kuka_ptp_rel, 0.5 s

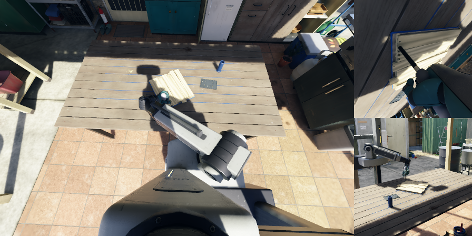R joints -52 70 36 -56 -86 0, 450 219 124, 14 -96 -24, 77 25 -58, 0, tips 37 65 102, 19 32 73, 5 29 74, -8 26 68, -19 28 65. Torso joints 690. Base. Camera 7 175 884, 36 1 -93, 3 -100 0

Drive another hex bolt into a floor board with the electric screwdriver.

SET_ring({ring_x -0.1, ring_y 0.0, ring_z 1.0})
